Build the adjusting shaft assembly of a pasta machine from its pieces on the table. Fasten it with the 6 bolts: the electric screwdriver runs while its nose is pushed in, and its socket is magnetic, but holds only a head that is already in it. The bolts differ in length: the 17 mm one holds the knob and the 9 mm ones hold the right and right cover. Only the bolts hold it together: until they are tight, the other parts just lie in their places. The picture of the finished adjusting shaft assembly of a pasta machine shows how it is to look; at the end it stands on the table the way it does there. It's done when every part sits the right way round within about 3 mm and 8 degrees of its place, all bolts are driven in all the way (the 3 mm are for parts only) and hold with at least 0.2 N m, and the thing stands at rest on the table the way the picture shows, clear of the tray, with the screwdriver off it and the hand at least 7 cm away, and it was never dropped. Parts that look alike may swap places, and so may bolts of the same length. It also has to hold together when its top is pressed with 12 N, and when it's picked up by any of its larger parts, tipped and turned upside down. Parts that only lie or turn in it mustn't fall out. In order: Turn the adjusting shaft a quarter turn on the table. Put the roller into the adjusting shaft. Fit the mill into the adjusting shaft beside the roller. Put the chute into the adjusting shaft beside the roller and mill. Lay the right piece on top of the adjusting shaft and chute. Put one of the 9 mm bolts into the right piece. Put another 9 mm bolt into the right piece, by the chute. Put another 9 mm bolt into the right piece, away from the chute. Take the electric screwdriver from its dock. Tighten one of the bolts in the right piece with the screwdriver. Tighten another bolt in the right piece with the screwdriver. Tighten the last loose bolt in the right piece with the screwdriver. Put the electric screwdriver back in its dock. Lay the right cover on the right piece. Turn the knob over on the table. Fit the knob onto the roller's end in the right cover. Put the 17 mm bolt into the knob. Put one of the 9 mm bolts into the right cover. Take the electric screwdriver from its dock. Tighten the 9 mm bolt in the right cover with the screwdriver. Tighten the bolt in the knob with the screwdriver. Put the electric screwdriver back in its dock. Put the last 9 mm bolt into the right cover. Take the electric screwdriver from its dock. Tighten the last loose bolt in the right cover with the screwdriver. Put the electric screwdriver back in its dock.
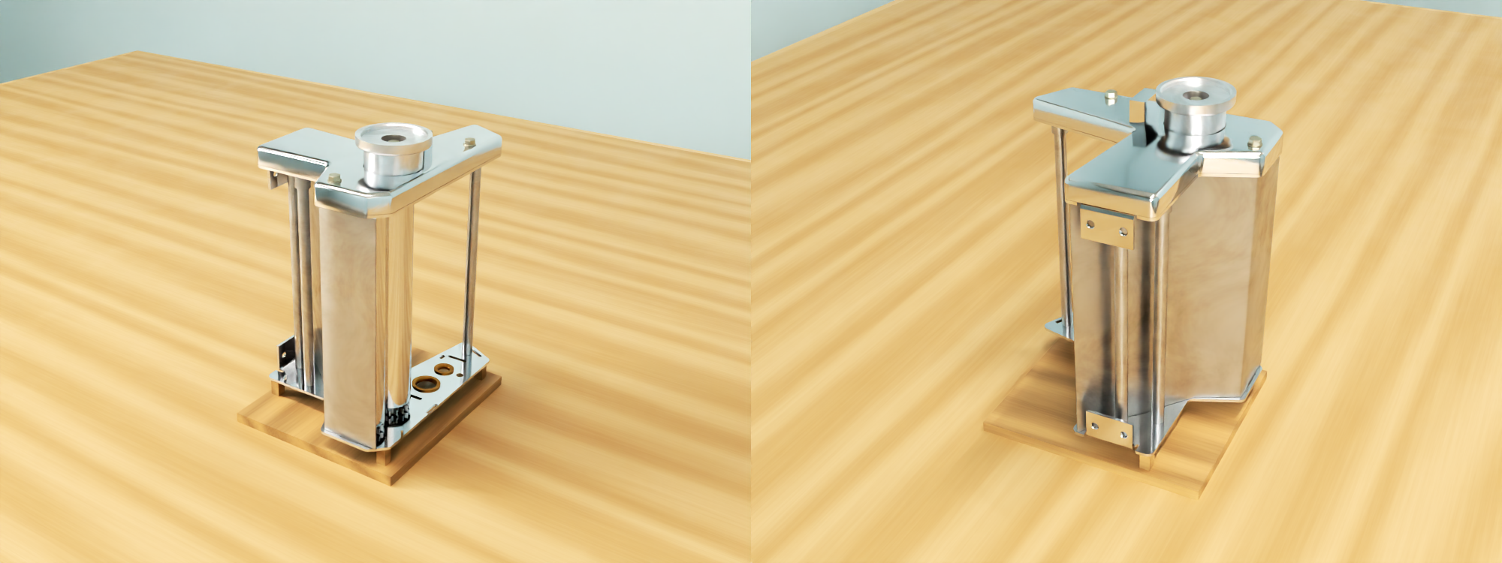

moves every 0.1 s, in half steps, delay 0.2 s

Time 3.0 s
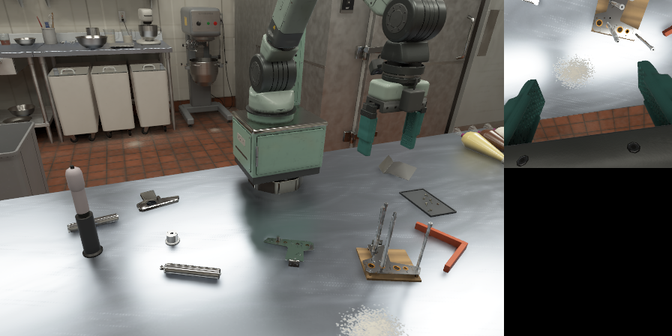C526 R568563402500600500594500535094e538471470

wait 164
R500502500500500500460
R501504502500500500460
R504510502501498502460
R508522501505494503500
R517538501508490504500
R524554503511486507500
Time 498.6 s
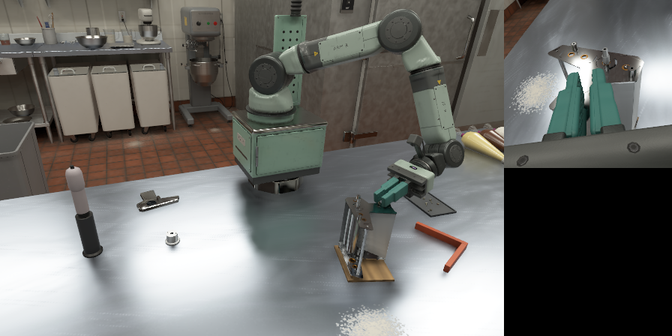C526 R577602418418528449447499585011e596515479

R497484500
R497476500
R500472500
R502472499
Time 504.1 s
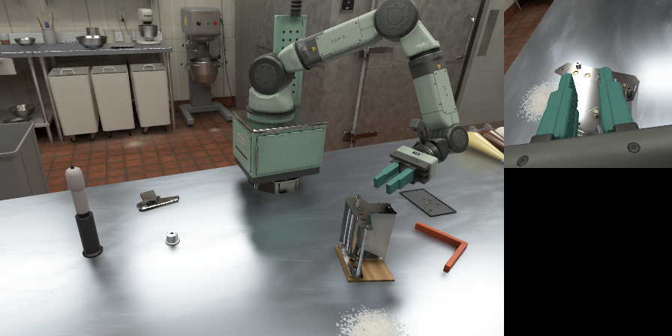C526 R577593419418530451449502586024e593508481

R514496535486520475500
R517496538484522475500
R517498538484522475500
R518502537484524475500
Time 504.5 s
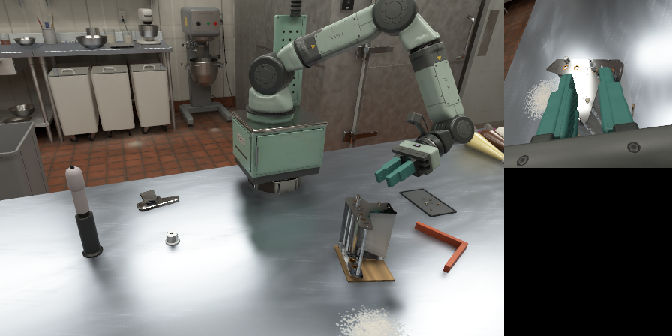C526 R580592425418538458461517591024e592504483

R520506536486524475500
R521508534486524475500
R523514536486526475500
R525522536486526475500
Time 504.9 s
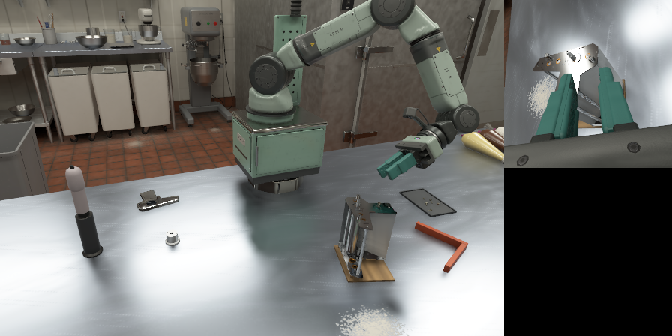C526 R584592433420549467482533593024e591501486

R527526538486526475500
R527530538488526476500
R528532536488526476500
R530534535488526476500
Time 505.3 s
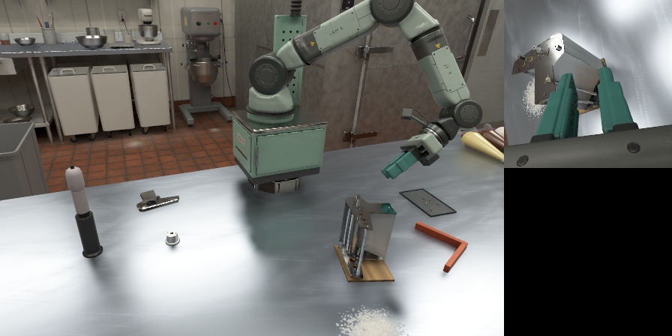C526 R589597441424561476507544590024e591499487

R531534534488528476500
R534534534488528476500
R535532536489528478500
R536530533489528478500
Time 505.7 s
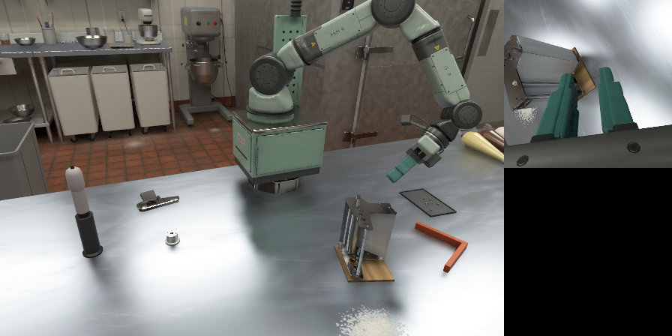C526 R596604449432572484533549581024e592500489

R537532531491528477500
R536532530491528477500
R537532531490530479500
R538530533490530479500
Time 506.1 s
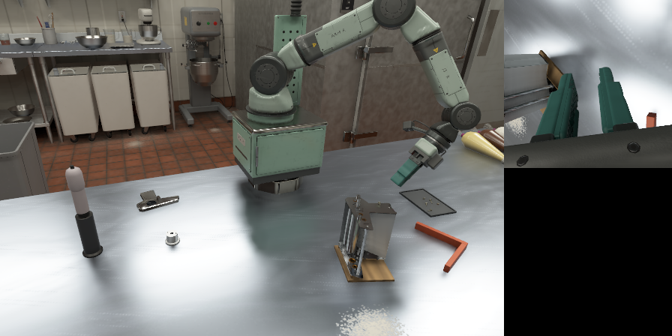C526 R604611456442581491556547568024e593501490

R543530532492530478500
R544530531492530478500
R543530529492530478500
R544528531492530478500
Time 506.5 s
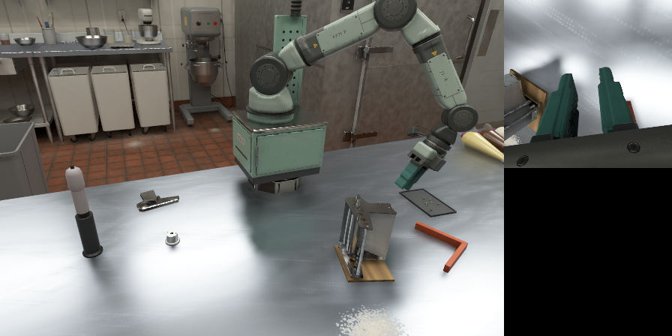C526 R612618463454589497577541549024e595503492

R546526529493530480500
R546526529493532480500
R547528531493532480500
R547528531493530480500
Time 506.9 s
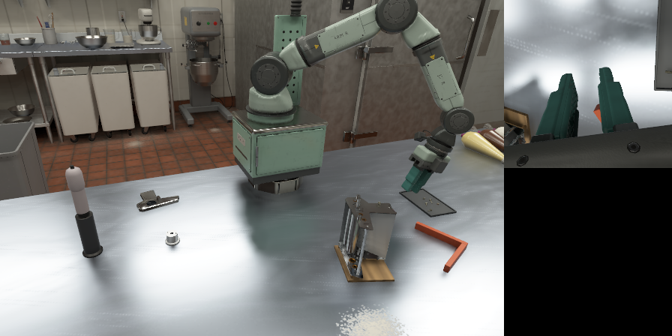C526 R622624469468595500591531527024e596504494

R549526530493530480500
R549524527493532480500
R550522525496532480500
R546520524497530481500
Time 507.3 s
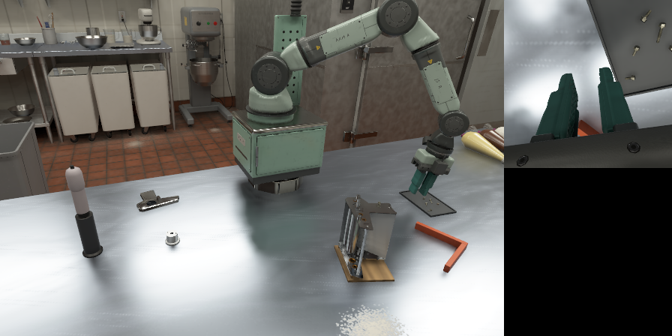C526 R633630476483598501598517503024e598507498

R539520522496526483500
R531516518497520487500
R520510512499514490500
R510504505
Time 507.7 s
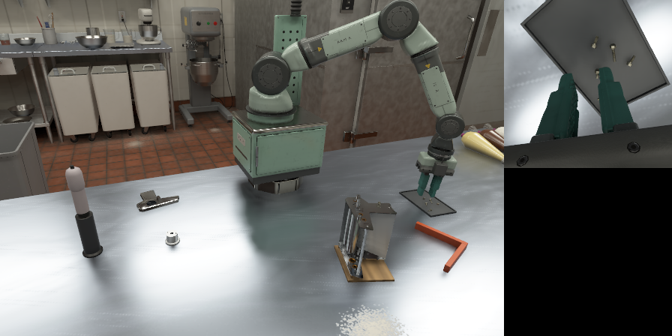C526 R642635481496600500598504482024e601510501

R503502503500502497500
hold
hold
hold
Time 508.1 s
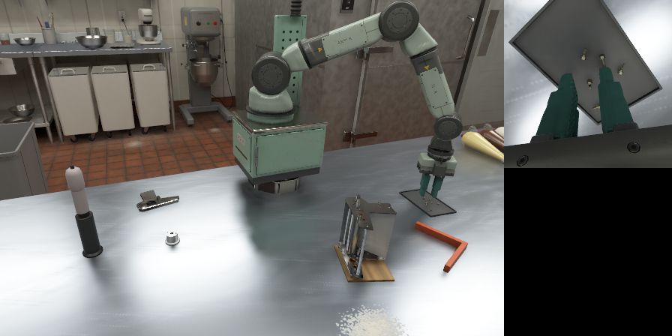C526 R644636482499600500597501477024e601510502

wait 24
R502500499500500500487
R499504496500504500500
R496508493498506501500
R495514488498510501500
R497518487500512500500
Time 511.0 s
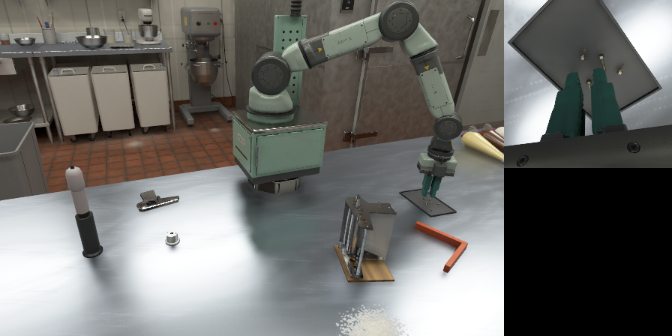C526 R644636482499600500597501476011e601511502

R497520487500512500500
R498518488500512500500
R498514491
R499510496
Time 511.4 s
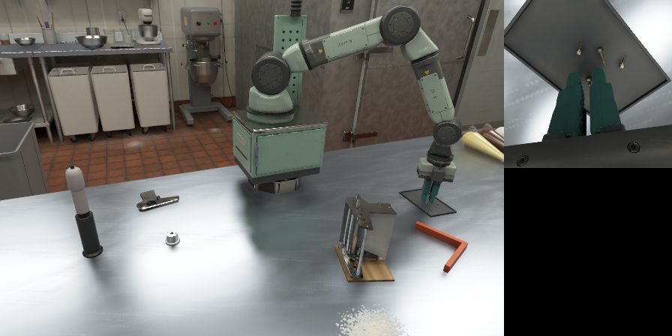C526 R643639479499600500595501469011e602513501

hold
hold
hold
hold
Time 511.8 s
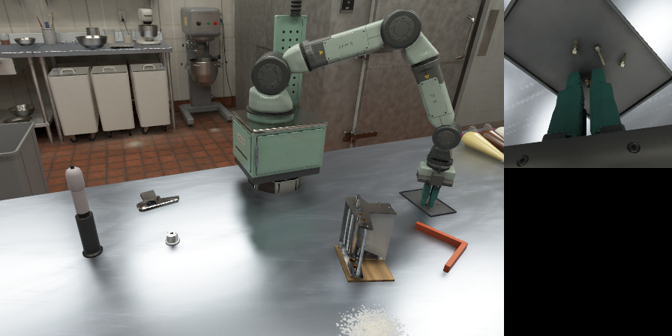C526 R643642478499600500594501466011e603515500

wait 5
R500502500
R500504500
R500504500
R499504498
R499504498
R499504498
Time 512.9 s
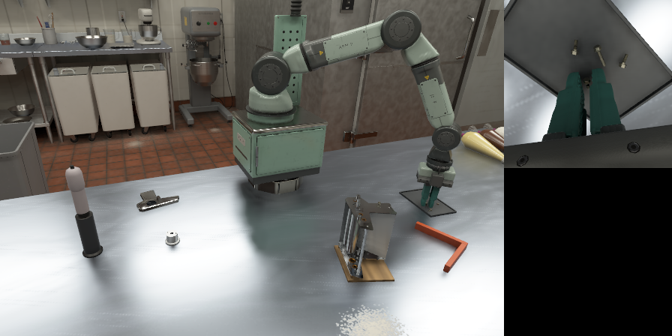C526 R643642478499600500594501466011e603516500

R500500500
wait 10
R498498501
hold
hold
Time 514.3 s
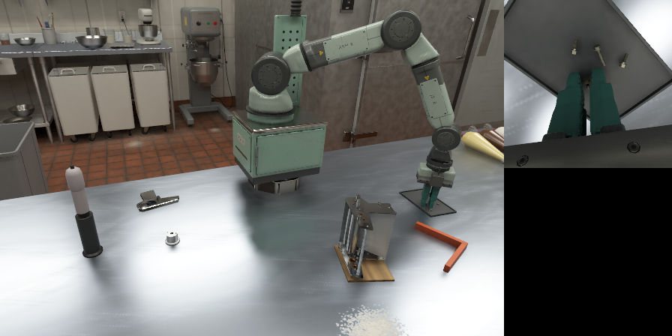C526 R643642478499600500594501466011e603516500

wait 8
R501500502
R502500506
R503500510
R505500512
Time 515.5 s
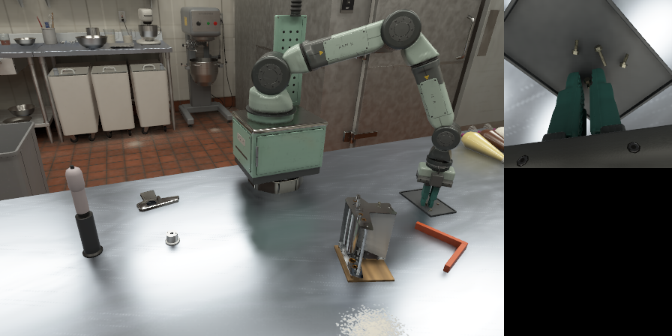C526 R643642478499600500594501466011e603516500

R505500512
R508500512
R505500509
hold
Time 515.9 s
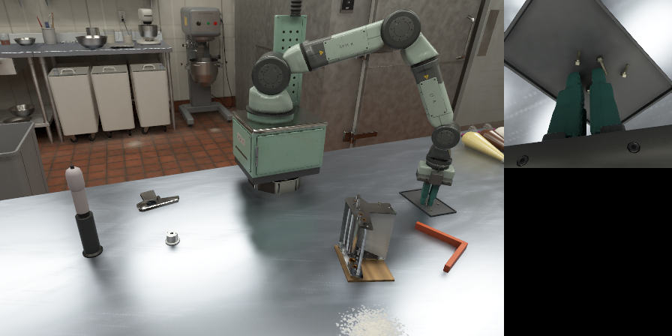C526 R644642481499600500594501466011e603516502

hold
R500500500500502500489
hold
hold
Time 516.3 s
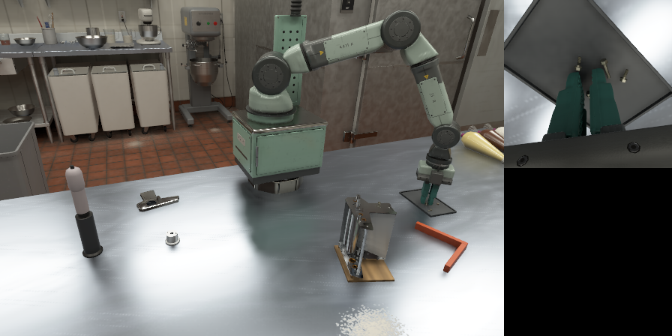C526 R644642482499600500594501466011e604516503

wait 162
R500498500
R500496500
R500490500500498500500
R496482498501496502500
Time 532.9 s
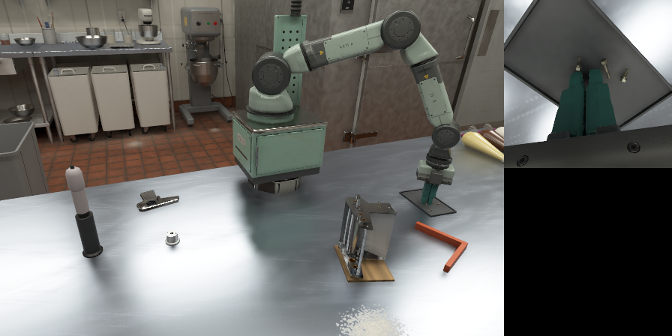C526 R644642482499600500594501465006e604516503

R491474492504492505500
R486470486505486509500
R478470480508480512500
R471472472510474515500
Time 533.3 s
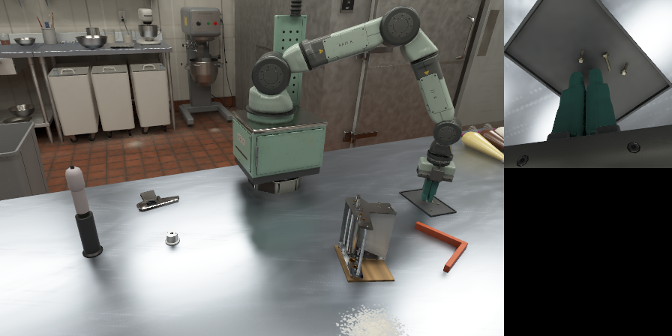C526 R643638481497600501595503468006e602513502

R466478466513472515500
R463482466513472515500
R464482467513470515500
R464482467513470518500
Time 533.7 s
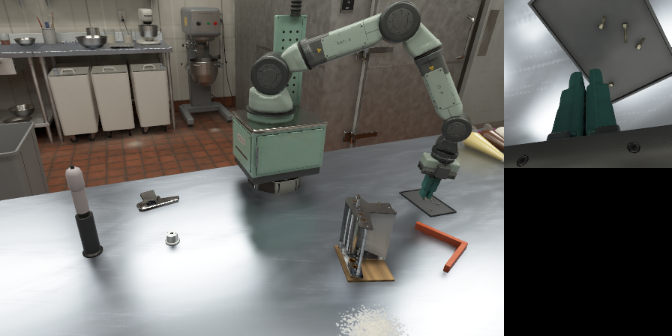C526 R637633475487599506598514486006e600511495

R463482466513470518500
R463484466514470517500
R462482464516470515500
R463480466516470515500
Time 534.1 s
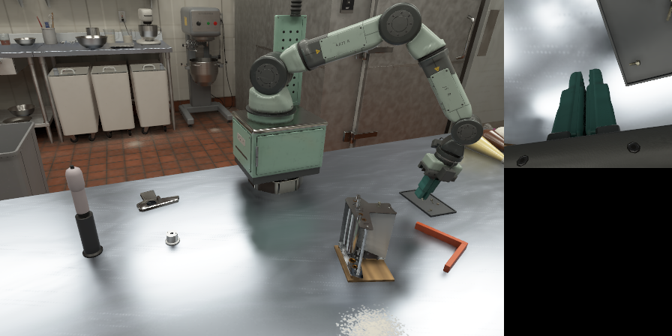C526 R630629468473596511596526510006e598511488

R463480466514470517500
R462478464514470517500
R462478464514472517500
R462480464514472517500
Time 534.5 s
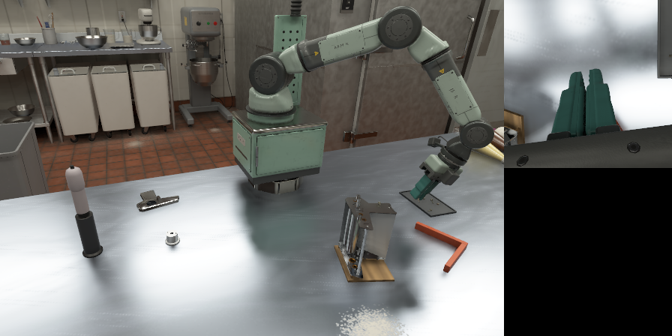C526 R622624461459590515588534534006e596513482

R465480464516470515500
R466478463516472515500
R466478463517472517500
R465476462516472518500
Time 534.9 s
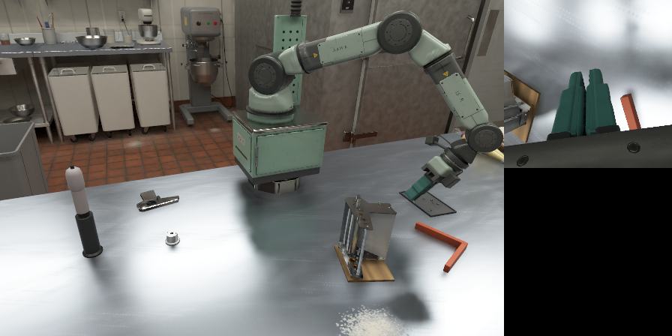C526 R613620453446583514573538556006e595515477

R466476460516472518500
R469476458517472517500
R469476458517472517500
R472476461516474518500
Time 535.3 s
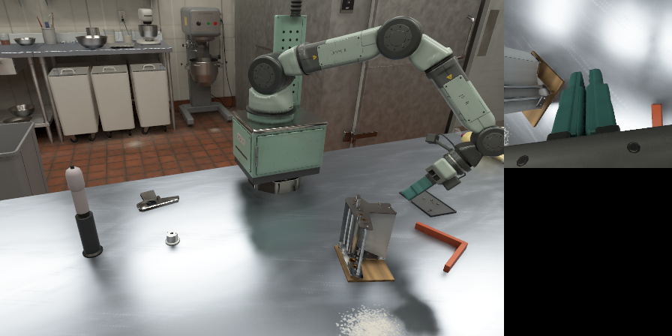C526 R606615444433574511555539574006e594518474

R474474460516474518500
R474474457517472520500
R477476457517474520500
R478476456517474520500
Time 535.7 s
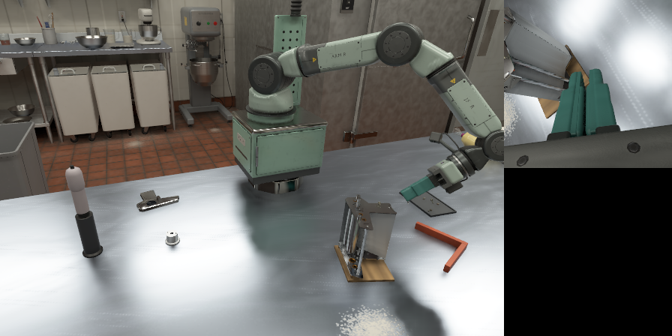C526 R600609435423563505534534588006e594522470

R477474454518474519500
R480476454518474519500
R481476456518476521500
R482474455517476523500
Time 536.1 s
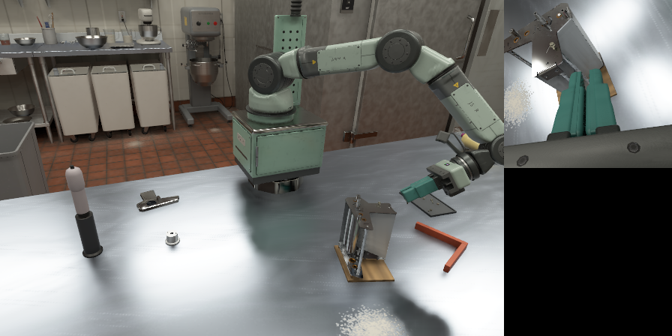C526 R595604426414551497511524596006e593525468

R482474455518476521500
R484476456518478521500
R489480462514482520500
R494482471510486515500
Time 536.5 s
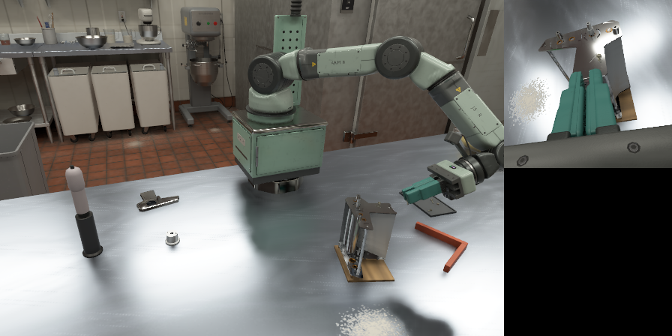C526 R591598416408538487491511599006e593529466

R496488480508492509500
R497494490504496505500
hold
hold
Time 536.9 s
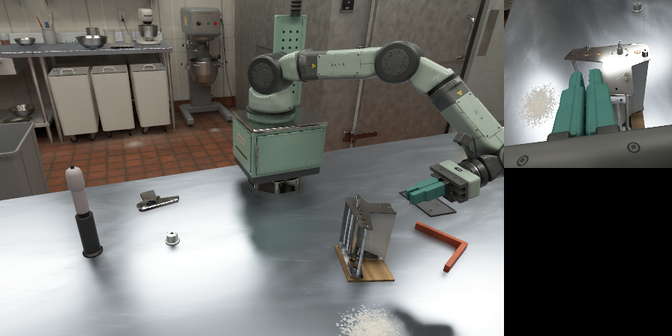C526 R589594410406529481480500598006e593532465

hold
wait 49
R498500501
R494502505
R486506512
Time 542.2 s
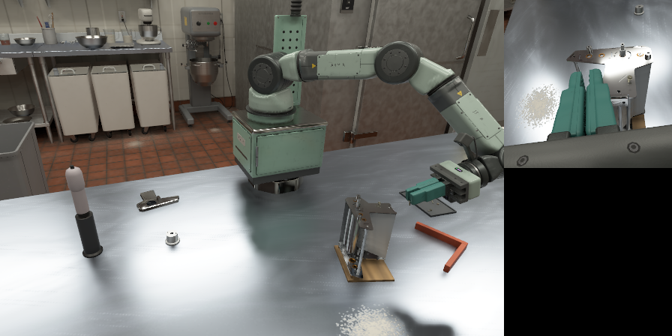C526 R589594409406529480479500598006e593532465

R481508518
R478510521
R475514524
R478516521
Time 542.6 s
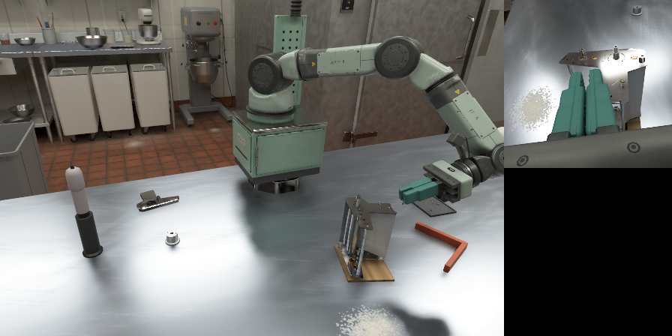C526 R586595412406529480479500598006e593529466

R485514516
R492510509
R498508504
hold
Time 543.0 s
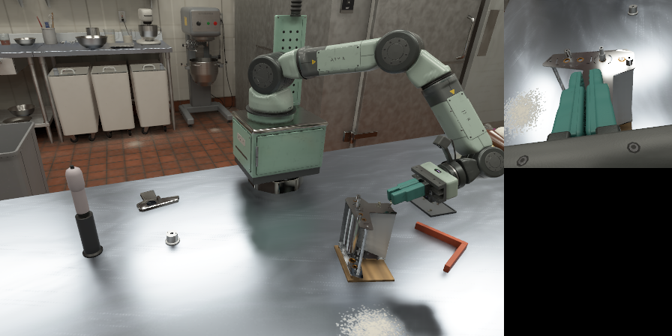C526 R582598416406529480479500598006e593525467

R500502500
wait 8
R500502500
R498504501
R498504501
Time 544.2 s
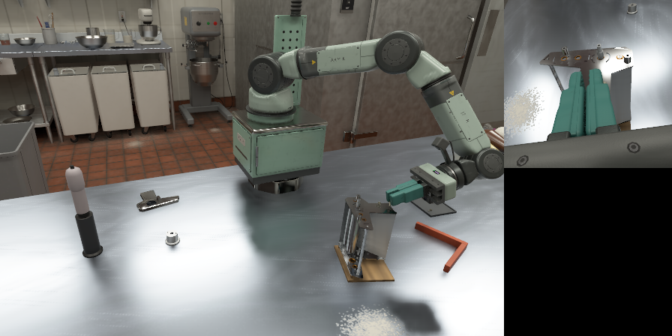C526 R582599416406529480479500598006e593526467

R500504500
R502504499
R500504500
R500500500
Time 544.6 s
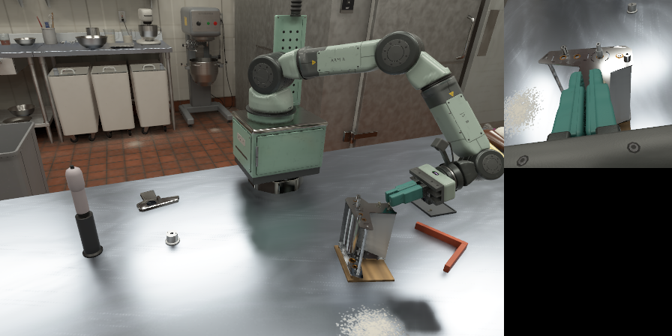C526 R582600416406529480479500598006e593526467

hold
hold
hold
hold
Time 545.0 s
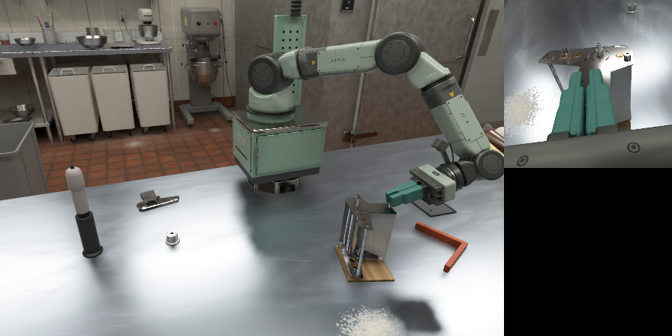C526 R582600416406529480479500598006e593526467

hold
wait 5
R500500497
R500502494
hold
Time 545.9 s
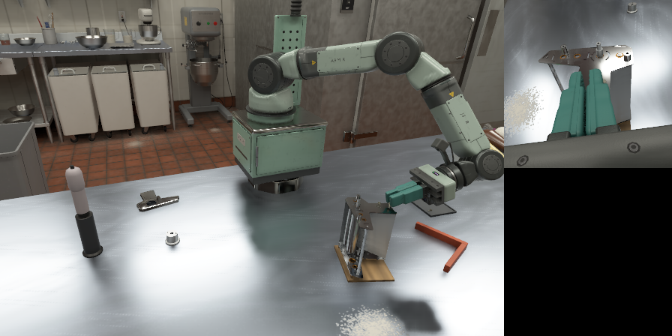C526 R582600416406529480479500598006e593526467

R500504497500498500500
R499502498
hold
R497502500
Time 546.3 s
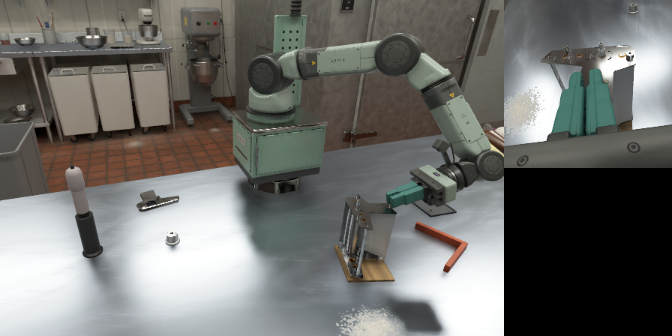C526 R582600416406528480479500598006e593527467

hold
R497502500
hold
hold
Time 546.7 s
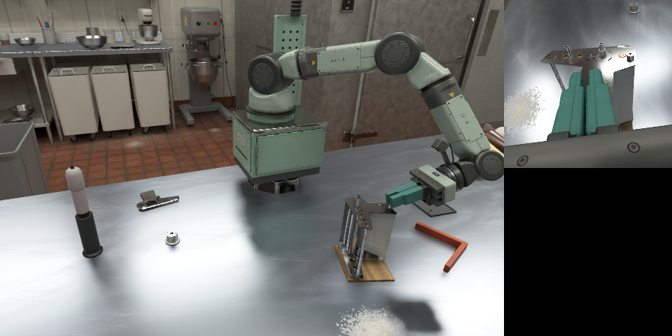C526 R582600416406528480479500598006e593527467

hold
hold
R502502499
hold
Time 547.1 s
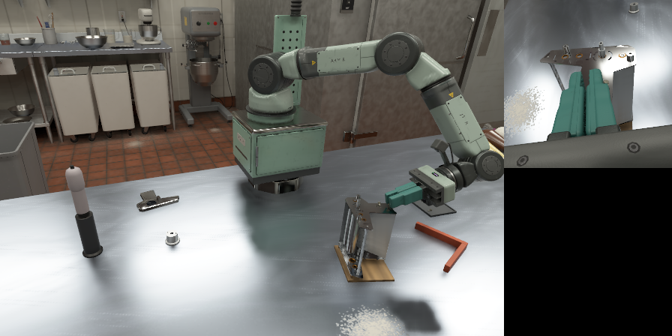C526 R581601416406529480479499598006e593527467

hold
hold
hold
hold
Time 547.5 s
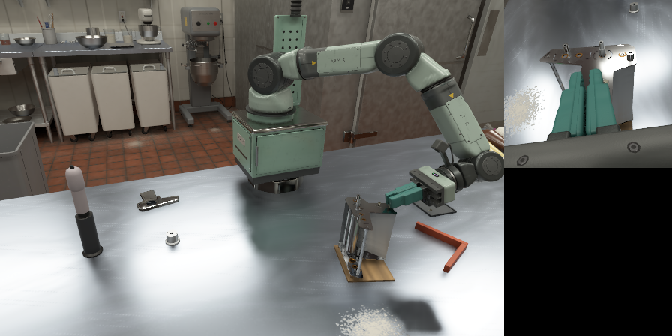C526 R581601416406529480479499598006e593527467

hold
hold
hold
hold
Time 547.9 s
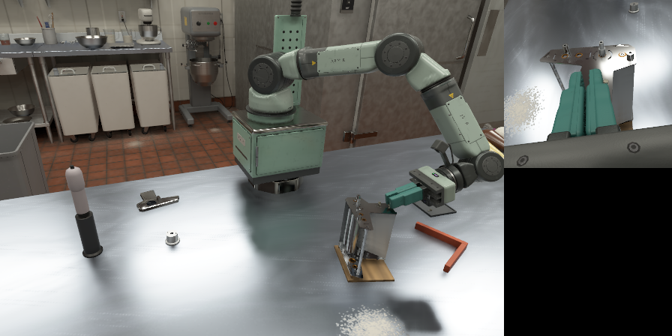C526 R581601415406529480479499598006e593527467

hold
R500502500
R500504500
R500506500
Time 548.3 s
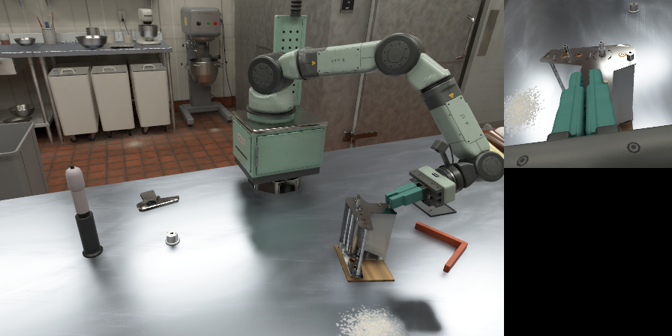C526 R581601415406529480479499598006e593527467

hold
R500504500
hold
hold
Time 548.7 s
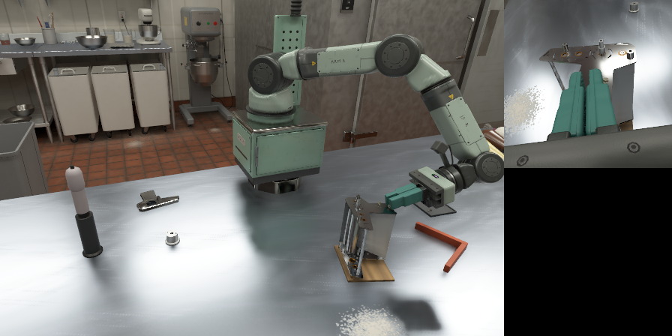C526 R581601415406528480479500598006e593528467

hold
R500502500
hold
hold
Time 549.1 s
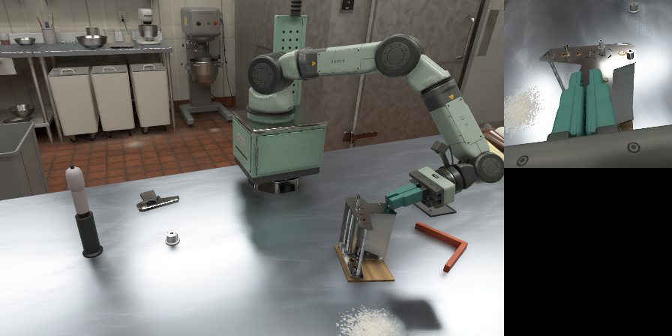C526 R581601415406528480479500598006e593528467

hold
hold
Re506502508
hold
